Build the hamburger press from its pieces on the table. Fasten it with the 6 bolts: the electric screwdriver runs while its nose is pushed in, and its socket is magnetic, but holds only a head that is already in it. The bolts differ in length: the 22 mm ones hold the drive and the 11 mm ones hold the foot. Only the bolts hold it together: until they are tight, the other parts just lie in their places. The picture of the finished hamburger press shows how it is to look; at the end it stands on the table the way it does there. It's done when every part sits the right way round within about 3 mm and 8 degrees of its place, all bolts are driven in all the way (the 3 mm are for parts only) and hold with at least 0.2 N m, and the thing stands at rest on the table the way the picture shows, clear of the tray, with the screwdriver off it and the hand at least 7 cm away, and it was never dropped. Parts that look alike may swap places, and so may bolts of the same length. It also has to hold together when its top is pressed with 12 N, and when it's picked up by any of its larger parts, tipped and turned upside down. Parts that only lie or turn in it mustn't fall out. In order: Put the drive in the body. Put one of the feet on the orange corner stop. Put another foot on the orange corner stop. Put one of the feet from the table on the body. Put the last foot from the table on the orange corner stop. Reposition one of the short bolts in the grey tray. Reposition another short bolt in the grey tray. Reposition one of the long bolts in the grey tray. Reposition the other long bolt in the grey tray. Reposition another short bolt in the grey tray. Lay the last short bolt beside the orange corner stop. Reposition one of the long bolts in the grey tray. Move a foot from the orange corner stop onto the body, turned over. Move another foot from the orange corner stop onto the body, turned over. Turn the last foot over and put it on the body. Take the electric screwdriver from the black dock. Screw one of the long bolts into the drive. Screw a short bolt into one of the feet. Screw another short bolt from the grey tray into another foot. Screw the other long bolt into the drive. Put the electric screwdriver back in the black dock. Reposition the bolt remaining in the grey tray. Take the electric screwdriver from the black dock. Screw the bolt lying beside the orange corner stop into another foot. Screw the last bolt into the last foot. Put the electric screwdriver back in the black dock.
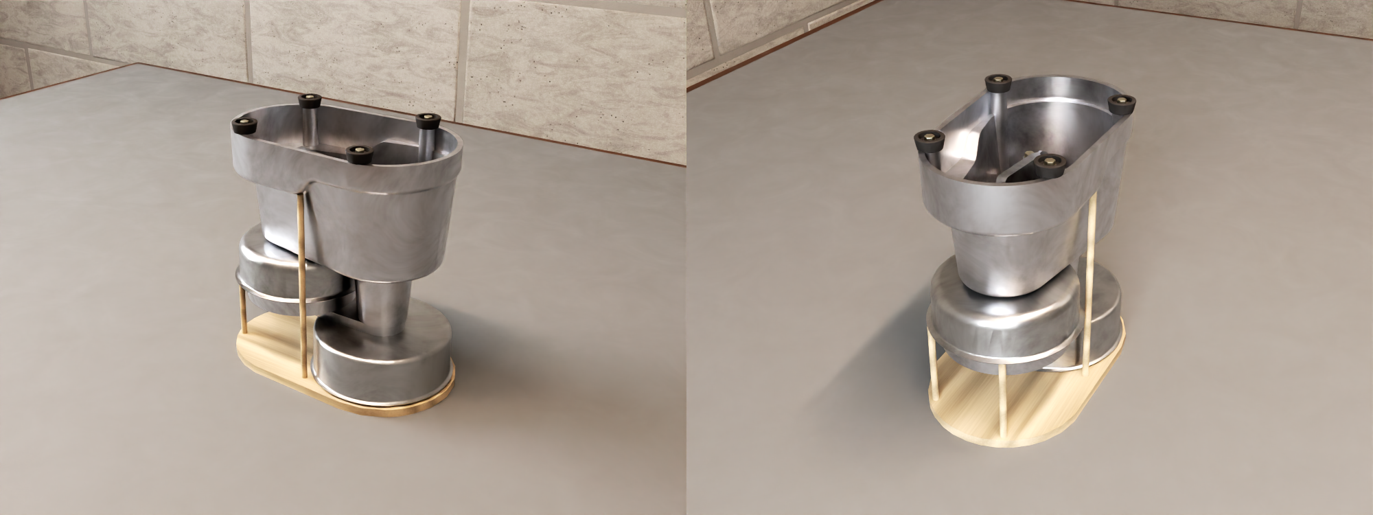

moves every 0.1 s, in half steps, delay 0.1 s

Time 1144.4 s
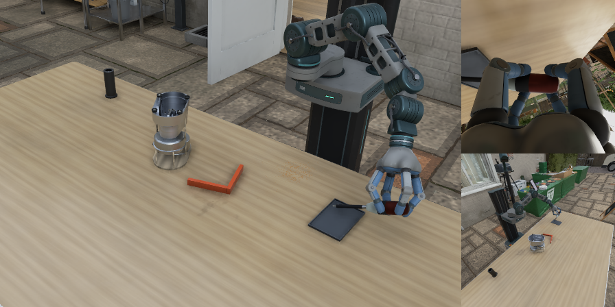C533 R608705503487576436506436423045t500469656i530500656m500533655r467500655e595615598

Rt499524488i476488489m488476489r539490477
Rt499524488i476488489m488476489r539490477
Rt499524488i476488489m488476489r539490477
Rt499524488i476488489m488476489r539490477
Rt499524488i476488489m488476489r539490477
Rt499524488i476488489m488476489r539490477
Rt499524488i476488489m488476489r539490477
Rt499524488i476488489m488476489r539490477
Rt499524488i476488489m488476489r539490477
Rt499524488i476488489m488476489r539490477
Rt499524488i476488489m488476489r539490477
Rt499524488i476488489m488476489r539490477
Rt499524488i476488489m488476489r539490477
Rt499524488i476488489m488476489r539490477
Rt499524488i476488489m488476489r539490477
Rt499524488i476488489m488476489r539490477
Rt499524488i476488489m488476489r539490477
Rt499524488i476488489m488476489r539490477
Rt499524488i476488489m488476489r539490477
Rt499524488i476488489m488476489r539490477
Rt499524488i476488489m488476489r539490477
Rt499524488i476488489m488476489r539490477
Rt499524488i476488489m488476489r539490477
Rt499524488i476488489m488476489r539490477
Rt499524488i476488489m488476489r539490477
Rt499524488i476488489m488476489r539490477
Rt499524488i476488489m488476489r539490477
Rt499524488i476488489m488476489r539490477
Rt499524488i476488489m488476489r539490477
Rt499524488i476488489m488476489r539490477
Rt499524488i476488489m488476489r539490477
Rt499524488i476488489m488476489r539490477
Rt499524488i476488489m488476489r539490477
Rt499524488i476488489m488476489r539490477
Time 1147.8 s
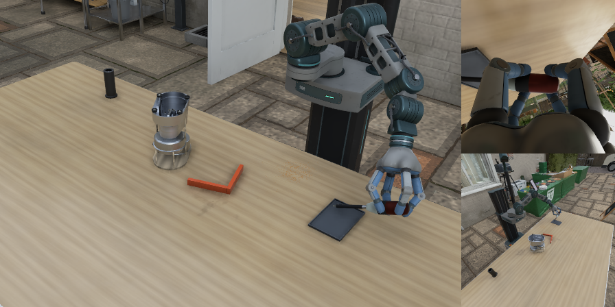C533 R608706503487576436506436423045t500469656i530500656m500533655r467500655e595615598

Rt499524488i476488489m488476489r539490477
Rt499524488i476488489m488476489r539490477
Rt499524488i476488489m488476489r539490477
Rt499524488i476488489m488476489r539490477
Rt499524488i476488489m488476489r539490477
Rt499524488i476488489m488476489r539490477
Rt499524488i476488489m488476489r539490477
Rt499524488i476488489m488476489r539490477
Rt499524488i476488489m488476489r539490477
Rt499524488i476488489m488476489r539490477
Rt499524488i476488489m488476489r539490477
Rt499524488i476488489m488476489r539490477
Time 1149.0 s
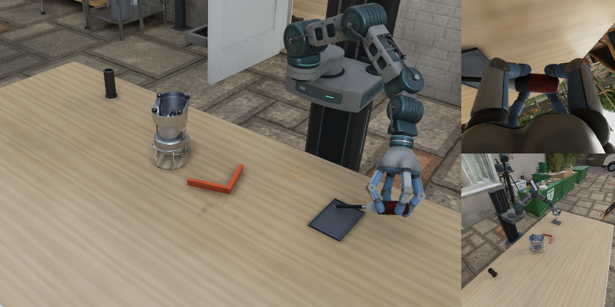C533 R608705503487576436506436423045t500469656i530500656m500533655r467500655e595615598

Rt499524488i476488489m488476489r539490477
Rt499524488i476488489m488476489r539490477
Rt499524488i476488489m488476489r539490477
Rt499524488i476488489m488476489r539490477
Rt499524488i476488489m488476489r539490477
Rt499524488i476488489m488476489r539490477
Rt499524488i476488489m488476489r539490477
Rt499524488i476488489m488476489r539490477
Rt499524488i476488489m488476489r539490477
Rt499524488i476488489m488476489r539490477
Rt499524488i476488489m488476489r539490477
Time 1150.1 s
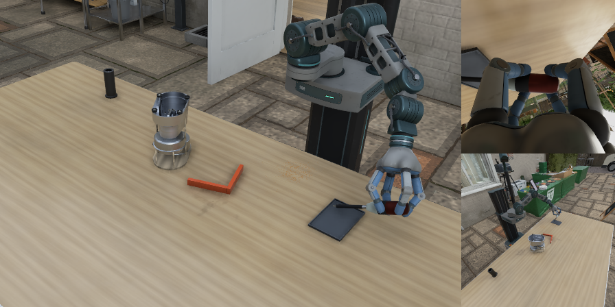C533 R608706503487576436506436423045t500469656i530500656m500533655r467500655e595615598

Rt499524489i476488489m488476489r539490477
Rt499524489i476488489m488476489r539490477
Rt499524488i476488489m488476489r539490477
Rt499524488i476488489m488476489r539490477
Rt499524488i476488489m488476489r539490477
Rt499524488i476488489m488476489r539490477
Rt499524488i476488489m488476489r539490477
Rt499524488i476488489m488476489r539490477
Rt499524488i476488489m488476489r539490477
Rt499524488i476488489m488476489r539490477
Rt499524488i476488489m488476489r539490477
Rt499524488i476488489m488476489r539490477
Rt499524488i476488489m488476489r539490477
Rt499524488i476488489m488476489r539490477
Rt499524488i476488489m488476489r539490477
Rt499524488i476488489m488476489r539490477
Rt499524488i476488489m488476489r539490477
Rt499524488i476488489m488476489r539490477
R500488500t499524488i476488489m488476489r539490477
R500474500t499524488i476488489m488476489r539490477
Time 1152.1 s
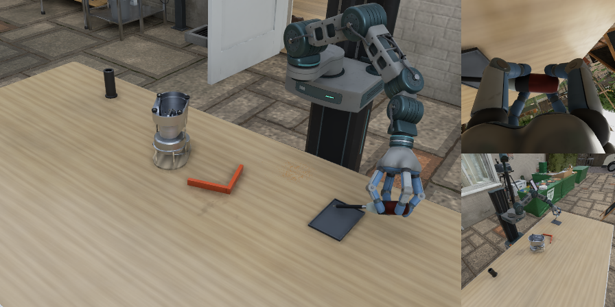C533 R608705503487576436506436423045t500469656i530500656m500533655r467500655e595615598

R491454506t499524488i476488489m488476489r539490477
R477438517t499524488i476488489m488476489r539490477
R456430533497506497500t499524488i476488489m488476489r539490477
R436432545494512493500t499524488i476488489m488476489r539490477
R428438551490516492500t499524488i476488489m488476489r539490477
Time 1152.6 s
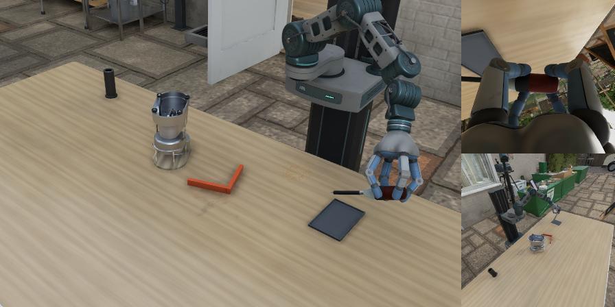C533 R604694506486575436504436424045t500469656i530500656m500533655r467500655e590607604

R424442554488520492500t499524488i476488489m488476489r539490477
R423446557488522491500t499524488i476488489m488476489r539490477
R421446559485524489500t499524488i476488489m488476489r539490477
R417448560483528488500t499524488i476488489m488476489r539490477
R419450559481528488500t499524488i476488489m488476489r539490477
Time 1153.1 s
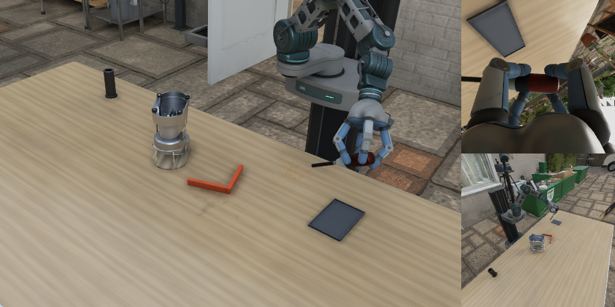C533 R584678521481569430485427433045t500469656i530500656m500533655r467500655e576594621

R419452557479530490500t499524488i476488489m488476489r539490477
R416454556479530490500t499524488i476488489m488476489r539490477
R418456556479530488500t499524488i476488489m488476489r539490477
R419456557477532489500t499524488i476488489m488476489r539490477
R419454557475532491500t499524488i476488489m488476489r539490477
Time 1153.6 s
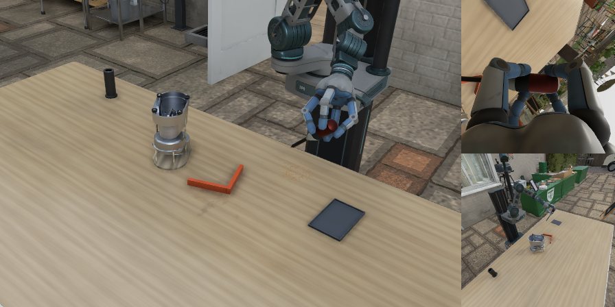C533 R563666536469557424462419455045t500469656i530500656m500532655r467500655e566587637

R419452557473530492500t499524488i476488489m488476489r539490477
R414452556473530492500t499524488i476488489m488476489r539490477
R414456556474532494500t499524489i476488489m488476490r539490477e481498543
R416458556474530496500t499524489i476488489m488476490r539490477
R419460559472528496500t499524488i476488489m488477489r539490477
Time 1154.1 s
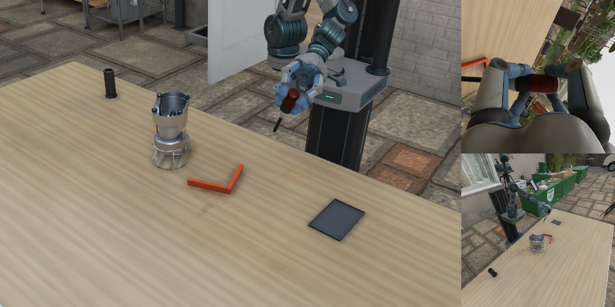C533 R540653551452542423447416488045t500469656i530500656m500532655r467500655e560584651

R421458559473528498500t499524488i476488489m488477489r539490477
R423458559475528499500t499524488i477488489m488477489r539490477
R421458557475526499500t499524488i477488489m488477489r539490477
R415458558475524499500t499524488i477488489m488477489r539490477
R415462558478522501500t499524488i477488489m488477489r539490477
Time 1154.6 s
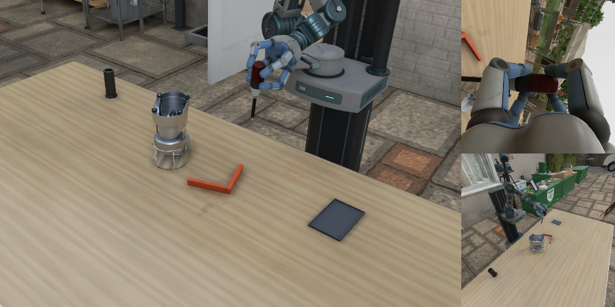C533 R519642566435526429445419521044t500469656i530500656m500532655r467500655e556583659

R417464558480520502500t499524488i477488489m488477489r539490477
R419464557480520502500t499524489i477488489m488477490r539490477e489502533
R420464561482518502500t499524489i477488489m488477490r539490477
R418466564484516504500t499524488i477488489m488477489r539490477
R416472562486512503500t499524488i477488489m488477489r539490477
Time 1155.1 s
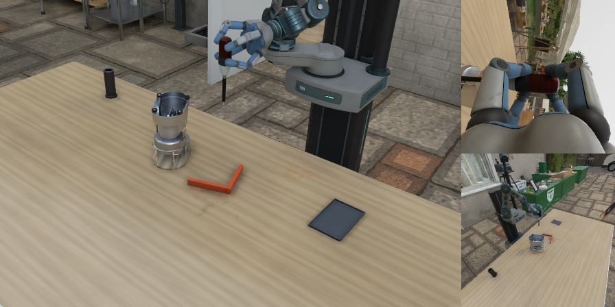C533 R497632582422512438452425546044t500469656i529500656m500532655r467500655e552583668

R411478561488510503500t499524488i477488489m488477489r539490477e484498549
R410482566t499524489i477488489m488477490r539490477
R425502556t499524489i477488489m488477490r539490477
R449526536500500500500t499524489i477488489m488477490r539490477
R473536518t499524488i477488489m488477489r539490477
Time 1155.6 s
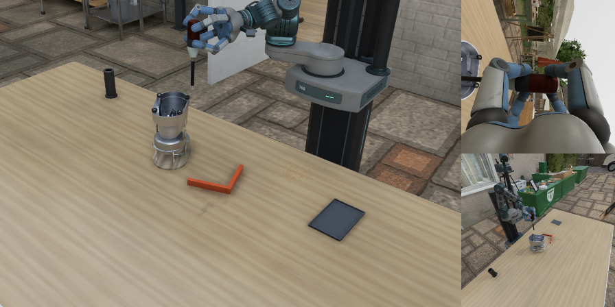C533 R474628599418505443458428555044t500469656i529500655m500532655r467500655e548582680

R491532506t499524488i477488489m488477489r539490476e499514480
R500520500t499524488i477488489m488477489r539490476
Rt499524489i477488489m488477490r539490477
Rt499524489i477488489m488477490r539490477
Rt499524489i477488489m488477490r539490477
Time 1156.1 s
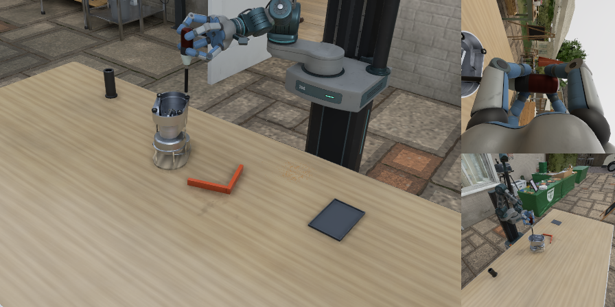C533 R471634601418505443458428555044t500469656i529500655m500532655r467500655e547584676

Rt499524488i477488489m488477489r539490476
Rt499524488i477488489m488477489r539490476
Rt499524489i477488490m488477490r539490477
Rt499524489i477488489m488477490r539490477
Rt499524488i477488489m488477490r539490477
Rt499524488i477488489m488477490r539490477
Rt499524489i477488490m488477490r539490477
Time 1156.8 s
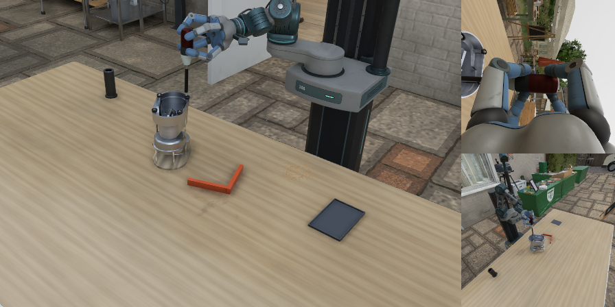C533 R471634601418506443457428555044t500469656i529500655m500532655r467500655e547584677

Rt499524489i477488490m488477490r539490477
Rt499524489i477488490m488477490r539490477
Rt499524488i477488489m488477490r539490477
Rt499524489i477488489m488477490r539490477
Rt499524489i477488489m488477490r539490477
R500500500t499524489i477488489m488477490r539490477
R498500500502500498500t499524488i477488489m488477490r539490477
R496500501503500495500t499524488i477488489m488477490r539490477
R498502498t499524489i477488489m488477490r539490477
R500504498t499524489i477488489m488477490r539490477
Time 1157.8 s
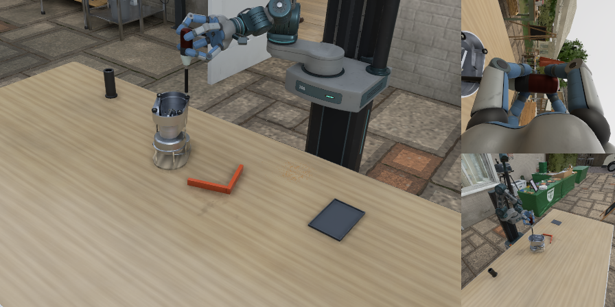C533 R470635601418508444456428554044t500469656i529500656m500532655r467500655e547583678

Rt499524489i477488489m488477490r539490477
Rt499524488i477488489m488477490r539490477
Rt499524488i477488489m488477490r539490477
Rt499524488i477488489m488477490r539490477
Rt499524489i477488489m488477490r539490477
Rt499524489i477488489m488477490r539490477
Rt499524489i477488489m488477490r539490477
Rt499524488i477488489m488477490r539490477
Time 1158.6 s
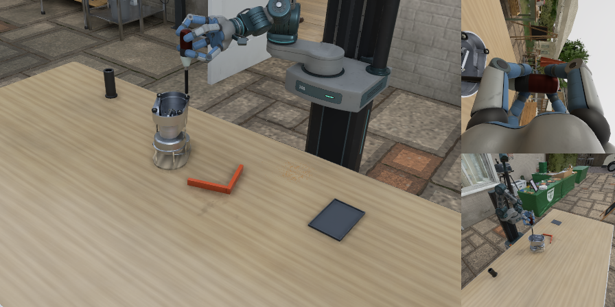C533 R470635600418508444456428554044t500469655i529500656m500532655r467500655e547583677

Rt499524488i477488489m488478490r539490477
Rt499524488i477488489m488478490r539490477
Rt499524489i477488489m488477490r539490477
Rt499524489i477488489m488477490r539490477
Rt499524489i477488489m488478490r539490477
Rt499524488i477488489m488478490r539490477
Rt499524488i477488489m488478490r539490477
Rt499524488i477488489m488478490r539490477
Rt499524489i477488489m488478490r539490477
R502498502t499524489i477488489m488478490r539490477
Rt499524489i477488489m488478490r539490477
Rt499524488i477488489m488478490r539490477
Rt499524488i477488489m488478490r539490477
Rt499524488i477488489m488478490r539490477
Rt499524489i477488489m488478490r539490477
Rt499524489i477488489m488478490r539490477
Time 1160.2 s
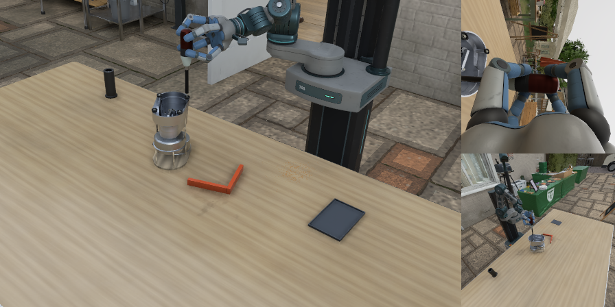C533 R470635601418508444456428554044t500469655i529500656m500532655r467500655e547583677

Rt499524488i477488489m488478490r539490477
Rt499524488i477488489m488478490r539490477
Rt499524488i477488489m488478490r539490477
Rt499524489i477488489m488478490r539490477
Rt499524489i477488489m488478490r539490477
Rt499524488i477488489m488478490r539490477
Rt499524488i477488489m488478490r539490477
Rt499524488i477488489m488478490r539490477
Rt499524488i477488489m488478490r539490477
Rt499524488i477488489m488478490r539490477
R502500502t499524488i477488489m488478490r539490477
Rt499524489i477488489m488478490r539490477
R500500502t499524489i477488489m488478490r539490477
Rt499524488i477488489m488478490r539490477
Rt499524488i477488489m488478490r539490477
Rt499524488i477488489m488478490r539490477
Rt499524488i477488489m488478490r539490477
Rt499524488i477488489m488478490r539490477
Rt499524488i477488489m488478490r539490477
Rt499524488i477488489m488478490r539490477
Rt499524488i477488489m488478490r539490477
Rt499524488i477488489m488478490r539490477
Rt499524488i477488489m488478490r539490477
Rt499524488i477488489m488478490r539490477
Rt499524488i477488489m488478490r539490477
Rt499524488i477488489m488478490r539490477
Rt499524488i477488489m488478490r539490477
Rt499524488i477488489m488478490r539490477
Rt499524488i477488489m488478490r539490477
R502502500t499524488i477488489m488478490r539490477
R502506500t499524488i477488489m488478490r539490477
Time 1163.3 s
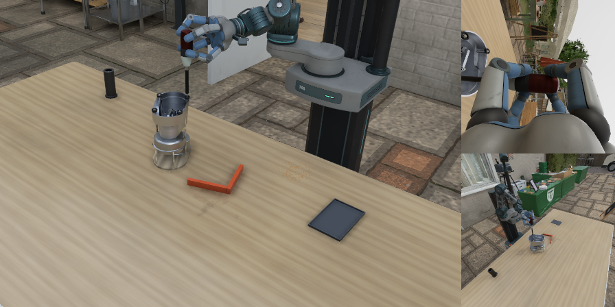C533 R470636601418508444456428554044t500469655i529500656m500532655r467500655e547583677

R500506500t499524488i477488489m488478490r539490477
R500506500t499524488i477488489m488478490r539490477
Rt499524489i477488489m488478490r539490477
Rt499524489i477488489m488478490r539490477
Rt499524488i477488489m488478490r539490477
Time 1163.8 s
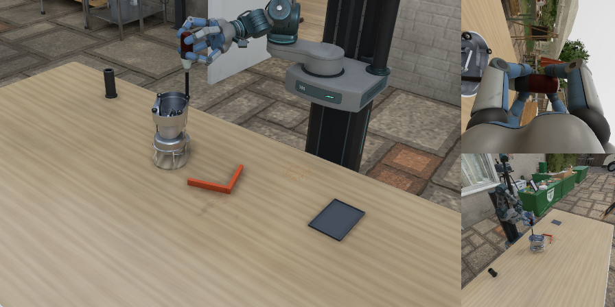C533 R471637601418508443456428554044t500469655i529500656m500532655r467500655e547584676

Rt499524488i477488489m488478490r539490477
Rt499524488i477488489m488478490r539490477
Rt499524489i477488489m488478491r539490477
Rt499524489i477488489m488478491r539490477
Rt499524488i477488489m488478490r539490477
Rt499524489i477488489m488478490r539490477
Rt499524489i477488489m488478490r539490477
Rt499524489i477488489m488478490r539490477
Rt499524488i477488489m488478490r539490477
Rt499524488i477488489m488478490r539490477
Rt499524489i477488489m488478490r539490477
Rt499524489i477488489m488478490r539490477
R500500500t499524489i477488489m488478490r539490477
R498502500t499524489i477488489m488478490r539490477
R496502501t499524488i477488489m488478490r539490477
R498502500t499524488i477488489m488478490r539490477
